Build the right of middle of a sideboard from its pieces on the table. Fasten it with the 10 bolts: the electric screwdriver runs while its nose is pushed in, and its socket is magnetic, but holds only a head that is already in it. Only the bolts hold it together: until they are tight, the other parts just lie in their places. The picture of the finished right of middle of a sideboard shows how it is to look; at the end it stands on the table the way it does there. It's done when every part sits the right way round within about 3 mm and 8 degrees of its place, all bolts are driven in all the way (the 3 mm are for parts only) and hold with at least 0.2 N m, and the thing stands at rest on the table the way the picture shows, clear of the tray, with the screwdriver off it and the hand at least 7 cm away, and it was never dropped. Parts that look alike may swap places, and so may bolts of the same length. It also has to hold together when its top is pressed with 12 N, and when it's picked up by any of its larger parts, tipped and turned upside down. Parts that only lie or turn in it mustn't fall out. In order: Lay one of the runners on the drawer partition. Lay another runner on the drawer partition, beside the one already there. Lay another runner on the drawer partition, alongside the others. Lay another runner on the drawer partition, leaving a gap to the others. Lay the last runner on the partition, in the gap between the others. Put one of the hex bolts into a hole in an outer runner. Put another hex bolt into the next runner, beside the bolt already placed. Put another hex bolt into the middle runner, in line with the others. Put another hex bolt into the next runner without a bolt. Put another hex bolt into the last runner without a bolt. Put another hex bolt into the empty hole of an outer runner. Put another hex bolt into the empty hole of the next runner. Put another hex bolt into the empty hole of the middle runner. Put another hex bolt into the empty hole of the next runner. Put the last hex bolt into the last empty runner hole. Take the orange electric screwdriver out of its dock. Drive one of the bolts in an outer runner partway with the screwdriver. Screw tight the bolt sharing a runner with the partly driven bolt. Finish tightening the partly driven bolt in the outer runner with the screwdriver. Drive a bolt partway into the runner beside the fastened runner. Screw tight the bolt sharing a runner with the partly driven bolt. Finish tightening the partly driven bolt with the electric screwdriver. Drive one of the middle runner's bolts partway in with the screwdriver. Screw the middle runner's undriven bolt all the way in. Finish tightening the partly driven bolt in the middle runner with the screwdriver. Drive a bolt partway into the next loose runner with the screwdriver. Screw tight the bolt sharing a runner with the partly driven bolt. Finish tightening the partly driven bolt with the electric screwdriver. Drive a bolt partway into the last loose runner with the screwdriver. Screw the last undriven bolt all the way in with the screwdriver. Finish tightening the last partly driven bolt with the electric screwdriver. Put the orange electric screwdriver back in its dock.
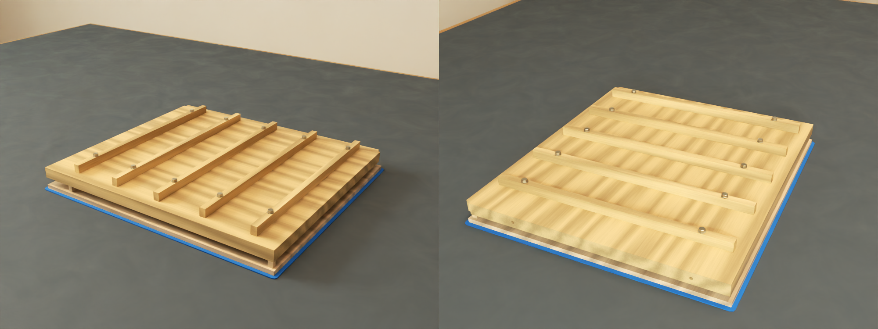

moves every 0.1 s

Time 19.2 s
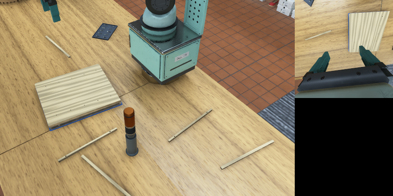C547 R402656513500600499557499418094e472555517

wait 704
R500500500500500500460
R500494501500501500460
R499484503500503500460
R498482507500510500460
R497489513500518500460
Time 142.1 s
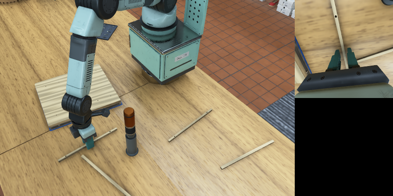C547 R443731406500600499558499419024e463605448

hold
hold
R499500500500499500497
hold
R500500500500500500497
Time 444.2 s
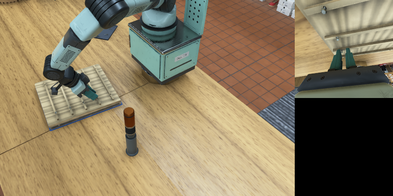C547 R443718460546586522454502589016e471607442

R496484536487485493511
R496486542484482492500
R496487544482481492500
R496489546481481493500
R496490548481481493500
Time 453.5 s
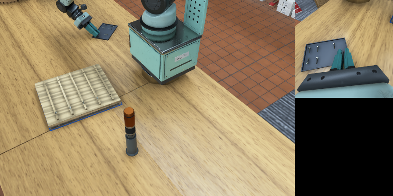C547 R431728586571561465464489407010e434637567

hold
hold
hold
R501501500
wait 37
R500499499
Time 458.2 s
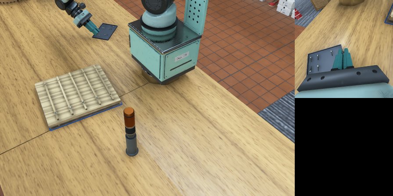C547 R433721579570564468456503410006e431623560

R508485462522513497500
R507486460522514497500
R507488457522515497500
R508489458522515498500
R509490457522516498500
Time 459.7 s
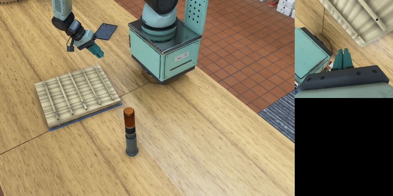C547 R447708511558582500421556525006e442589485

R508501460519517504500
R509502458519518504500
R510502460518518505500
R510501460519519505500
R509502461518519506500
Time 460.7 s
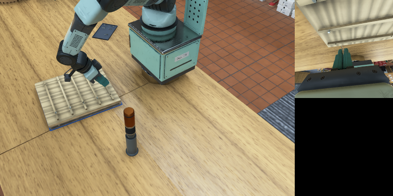C547 R456712470548585521457502590006e475597445

R504508483507508504500
R502511490504504502500
R500509495502502501500
R500507498
hold
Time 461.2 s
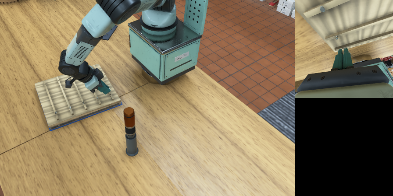C547 R457717464546585524465493593006e480602440

hold
hold
hold
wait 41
R500502500
R501504500
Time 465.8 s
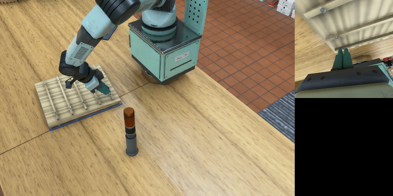C547 R457718464546585524465493593006e479603440

R501506501
R500506501
R500505500
R501504499
R501504499
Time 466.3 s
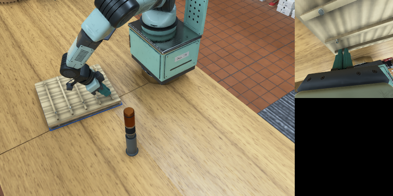C547 R457720464546585524465493593006e478605440

R500504500
R500504500
R500503500
R500503501
R500502501
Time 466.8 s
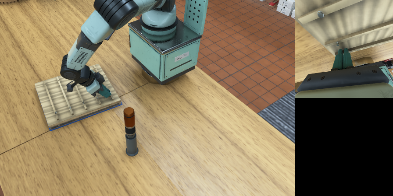C547 R457722464546585524465493593006e478606439

R500502500
R500502500
hold
hold
hold
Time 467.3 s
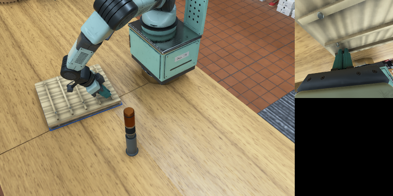C547 R457723464546585524465493593006e478607439

hold
hold
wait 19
R500501500
R500501499
hold
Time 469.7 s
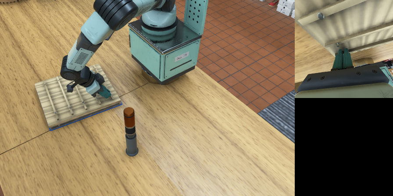C547 R457723464546585524465493593006e478607439

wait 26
R500501499
hold
hold
hold
hold
hold
hold
hold
hold
hold
hold
hold
hold
hold
hold
hold
hold
hold
hold
hold
hold
hold
hold
hold
R500501499499500500514
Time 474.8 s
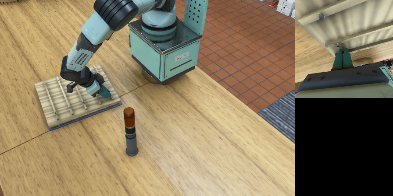C547 R457723464547585525464493593006e478607439

R500501499499500500510
hold
hold
hold
hold
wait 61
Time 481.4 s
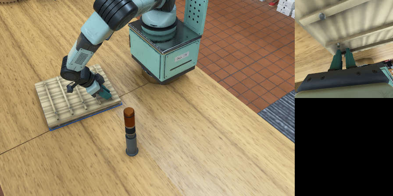C547 R457723464547585524464493593016e477607439

R500496501
R500486504499499500500
R499479512497496498500
R497480526493491495500
R496483539489486493511
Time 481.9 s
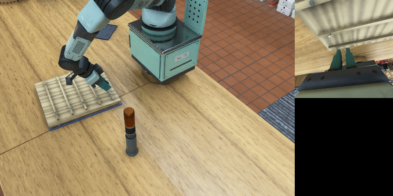C547 R456715472548585522456502590016e476600443

R495484547486483492500
R494485550484482492500
R493485551484482492500
R493487550484482492500
R493489552483481492500
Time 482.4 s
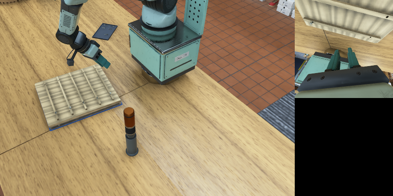C547 R453707499554583513432534565027e458590462

R494490554483481493500
R495491551483482494500
R495492552482482494500
R494493553481481494500
R494495551482482494500
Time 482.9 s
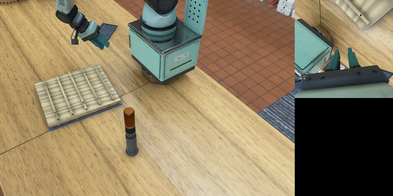C547 R450703527560580505422558523027e442587487

R493497552481482495500
R494499551481482495500
R494499552481482495500
R494501551481483496500
R493503553480484497500
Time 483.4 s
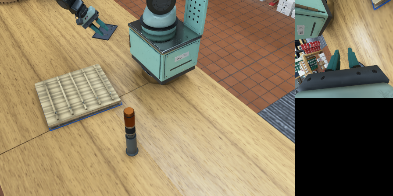C547 R447702555566575497427564475027e433591515

R493505551480484497500
R491506552479483497500
R491508551479484497500
R492509550479485498500
R493511551479485499500
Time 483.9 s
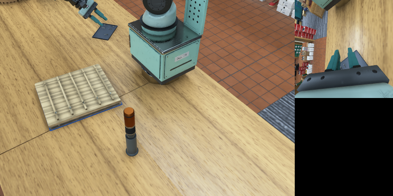C547 R443706583572569488443547433027e430603543

R494513551479485499500
R494515549480486499500
R494517550479486500500
R494518544481488500500
R496520535485490500500
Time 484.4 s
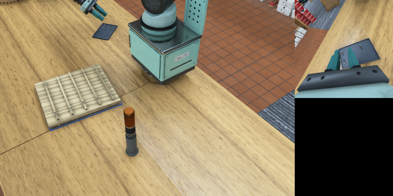C547 R440715609576563481463518409027e435625568

R497521525489493500500
R498519512
R499516504499499500500
R499511500
R499506500
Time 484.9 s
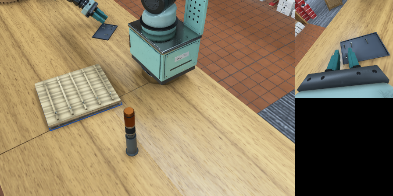C547 R439723614576561480467511406027e439642574

hold
hold
R500500500
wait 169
R500501500500500500483
R500503500
R500504499
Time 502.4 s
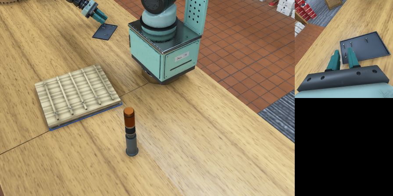C547 R439724614576561481467511406025e439643574

R500505499
R500505500
R501505500
R501505499
R500505499500501500500
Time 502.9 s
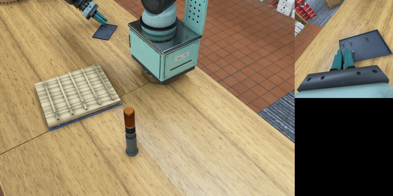C547 R439726614576561480467511406010e439645574

R499505500
R500504500
R501503500
R501502500
hold
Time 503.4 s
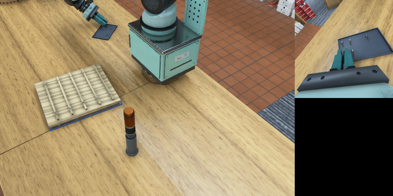C547 R440728614576562480466511407010e440647575

R500500500500500500490
hold
hold
hold
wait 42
R499495498499500501500
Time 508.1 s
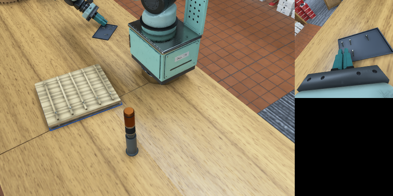C547 R440728613576562480466511407006e440647575

R498487496
R494482487498499504500
R489483473496497509500
R485484462495496513500
R483486455494495515500
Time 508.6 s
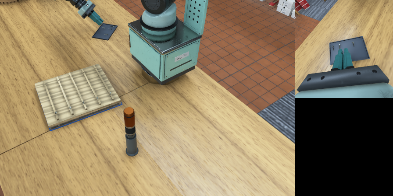C547 R434720601567571479470500405006e436626569

R483488454494495515500
R482489452494495516500
R481490453495495516500
R481491452495495516500
R482491452495494516500
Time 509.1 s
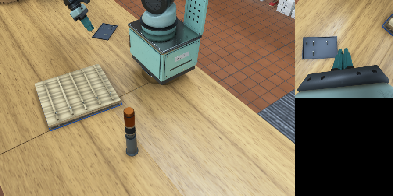C547 R425714575546586478482484403006e437602558

R482492452495493517500
R482492452496493516500
R483492453497494516500
R482493452497493517500
R481494451497493517500
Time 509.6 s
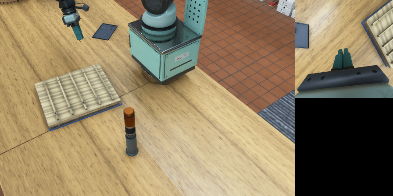C547 R415711549521595477502476403006e442586550

R481496451497493517500
R481497451498492517500
R481498451499492516500
R481498449500493516500
R481499450500493517500
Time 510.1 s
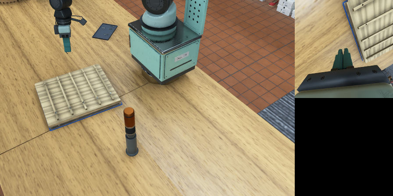C547 R404709522494597476523478405006e444580542

R481501451500492517500
R481503452500492517500
R481504452501493517500
R482506452502493517500
R482507455502494516500
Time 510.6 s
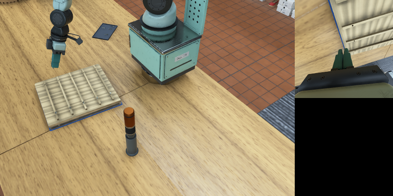C547 R394712496468592476541491409006e439582532

R484506458502494514500
R486505465502495512500
R490506475502496510500
R494510486501498506500
R497511494
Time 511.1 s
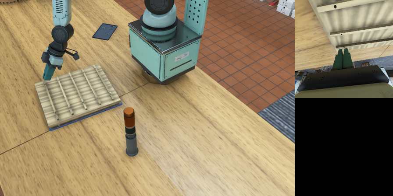C547 R388716482454586476548501412006e434589520

R499508497
R500504499
hold
hold
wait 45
R499501500
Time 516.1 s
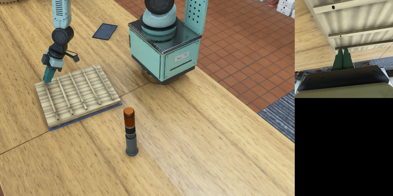C547 R388717482454586476548501412006e433591520

R498502500
R498504500
R499505500
R500506500
R500505500
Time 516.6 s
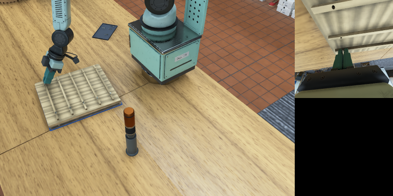C547 R387720482454586476548501412006e431593520

R500504500
R500504500
R501505500
R501504500
R501503500
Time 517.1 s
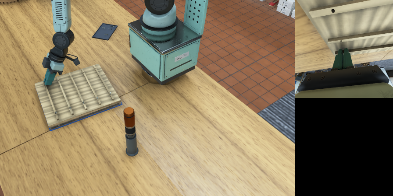C547 R387722482454586476548501412006e430595520

R500503500
R500503500
hold
R501501500
hold
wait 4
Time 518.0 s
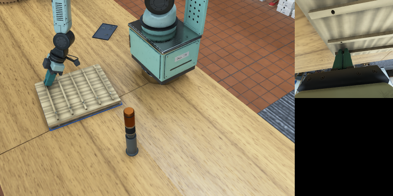C547 R387723482454585476548501412006e430596520

hold
hold
hold
hold
hold
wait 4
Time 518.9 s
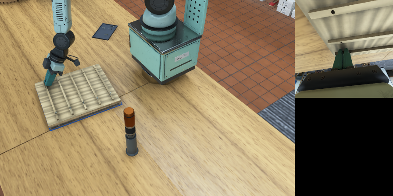C547 R387723482454585476548501412006e430596520

hold
hold
hold
hold
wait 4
R501501500500500500514
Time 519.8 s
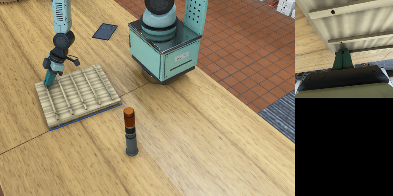C547 R387723482454585476548501412006e430596520

R501501500500500500510
hold
hold
R499500500
hold
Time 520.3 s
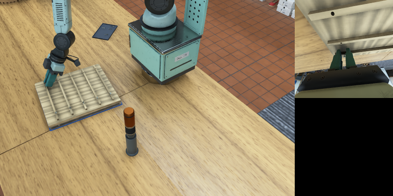C547 R387723482454585476548501412016e430596520

hold
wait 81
R501496501501499500500
R502487504502498499500
R505482513505495499500
R510485526510489498500
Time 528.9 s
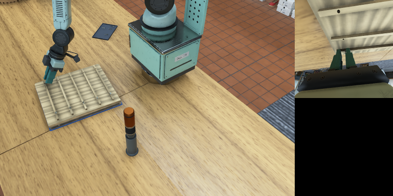C547 R389719484455587478551504414016e433591519

R515491537513484496511
R518492544515480496500
R520492548516479496500
R520494549515478497500
R520496550513477498500
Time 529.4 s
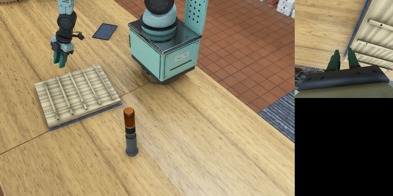C547 R398714507467594488579520441027e440581523

R520498551512477499500
R520499549511477500500
R519499549510477501500
R518499549510476502500
R518499549511476503500e509497526
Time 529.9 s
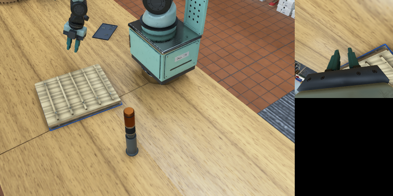C547 R409713535470595494595528486027e445577537

R518500547511477505500
R519502548512477506500
R519503546512478507500
R518503547513478508500
R516504546514479509500
